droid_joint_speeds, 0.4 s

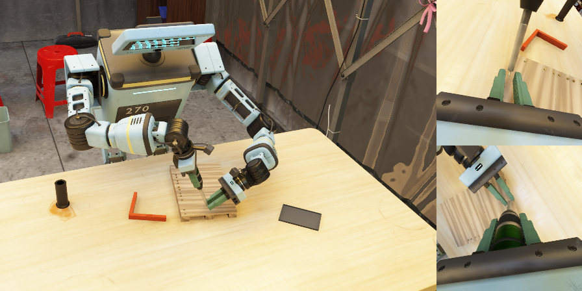R joints 118 17 -79 78 97 -80 -4, 571 12 191, 0 37 -93, 91 -38 -15, 37. L joints 81 34 -57 81 110 -60 113, 570 71 65, 0 -87 -50, -100 0 0, 16. Torso joints 367. Base. Camera 1734 -542 1150, -74 40 -54, 42 90 9

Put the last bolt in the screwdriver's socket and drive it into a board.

[0.02, 0.02, 0.00, 0.06, 0.00, -0.02, 0.09, 1.00, 0.02, 0.06, -0.01, 0.05, -0.02, -0.03, 0.04, 0.86, 0.000, 0.000, 0.000, 0.000]
